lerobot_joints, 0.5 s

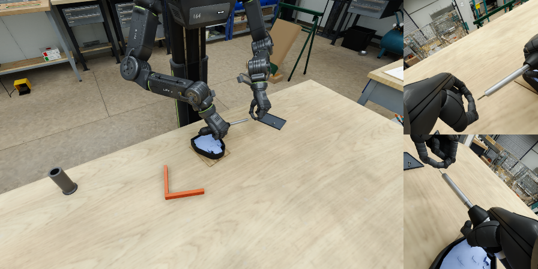R joints 14 33 -33 98 33 -59 13, 488 -165 61, -9 7 -99, 93 37 -6, 0, tips 32 55 85, 16 29 61, 5 28 61, -7 24 59, -19 27 57. L joints 22 14 -47 97 8 -67 54, 497 -10 94, -3 -27 -96, -100 2 3, 0, tips 14 -34 90, 17 -42 91, 5 -38 54, -9 -36 48, -18 -34 44. Torso joints 805. Base. Camera 947 -495 617, -63 34 -70, 49 87 -1
{"right_j1.pos": 14.1, "right_j2.pos": 32.7, "right_j3.pos": -32.6, "right_j4.pos": 98.5, "right_j5.pos": 33.0, "right_j6.pos": -58.6, "right_j7.pos": 12.7, "right_grip.pos": 0, "right_thumb_x.pos": 31.7, "right_thumb_y.pos": 54.8, "right_thumb_z.pos": 85.5, "right_index_x.pos": 16.2, "right_index_y.pos": 28.6, "right_index_z.pos": 61.4, "right_middle_x.pos": 4.9, "right_middle_y.pos": 27.9, "right_middle_z.pos": 61.4, "right_ring_x.pos": -7.2, "right_ring_y.pos": 23.5, "right_ring_z.pos": 59.3, "right_little_x.pos": -19.1, "right_little_y.pos": 27.0, "right_little_z.pos": 57.2, "left_j1.pos": 21.9, "left_j2.pos": 13.8, "left_j3.pos": -46.9, "left_j4.pos": 96.8, "left_j5.pos": 8.2, "left_j6.pos": -66.9, "left_j7.pos": 54.5, "left_grip.pos": 0, "left_thumb_x.pos": 14.4, "left_thumb_y.pos": -33.8, "left_thumb_z.pos": 90.3, "left_index_x.pos": 16.8, "left_index_y.pos": -41.7, "left_index_z.pos": 91.0, "left_middle_x.pos": 5.5, "left_middle_y.pos": -37.8, "left_middle_z.pos": 54.3, "left_ring_x.pos": -8.8, "left_ring_y.pos": -35.7, "left_ring_z.pos": 48.4, "left_little_x.pos": -18.0, "left_little_y.pos": -34.3, "left_little_z.pos": 43.9, "t1.pos": 805.3, "forward.pos": 0.0, "left.pos": 0.0, "turn_left.pos": 0.0}

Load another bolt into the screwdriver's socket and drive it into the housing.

{"right_j1.pos": 13.9, "right_j2.pos": 35.9, "right_j3.pos": -31.4, "right_j4.pos": 101.2, "right_j5.pos": 35.5, "right_j6.pos": -59.6, "right_j7.pos": 11.4, "right_grip.pos": 0, "right_thumb_x.pos": 27.7, "right_thumb_y.pos": 61.7, "right_thumb_z.pos": 81.8, "right_index_x.pos": 16.5, "right_index_y.pos": 38.5, "right_index_z.pos": 45.4, "right_middle_x.pos": 4.9, "right_middle_y.pos": 35.9, "right_middle_z.pos": 43.4, "right_ring_x.pos": -8.4, "right_ring_y.pos": 35.3, "right_ring_z.pos": 37.6, "right_little_x.pos": -18.3, "right_little_y.pos": 33.0, "right_little_z.pos": 37.2, "left_j1.pos": 22.2, "left_j2.pos": 14.6, "left_j3.pos": -46.3, "left_j4.pos": 99.1, "left_j5.pos": 9.1, "left_j6.pos": -68.9, "left_j7.pos": 54.1, "left_grip.pos": 0, "left_thumb_x.pos": 14.8, "left_thumb_y.pos": -37.5, "left_thumb_z.pos": 88.6, "left_index_x.pos": 17.1, "left_index_y.pos": -38.1, "left_index_z.pos": 89.1, "left_middle_x.pos": 5.4, "left_middle_y.pos": -37.4, "left_middle_z.pos": 54.6, "left_ring_x.pos": -8.4, "left_ring_y.pos": -35.5, "left_ring_z.pos": 48.2, "left_little_x.pos": -17.5, "left_little_y.pos": -34.0, "left_little_z.pos": 44.6, "t1.pos": 805.4, "forward.pos": 0.0, "left.pos": 0.0, "turn_left.pos": 0.0}
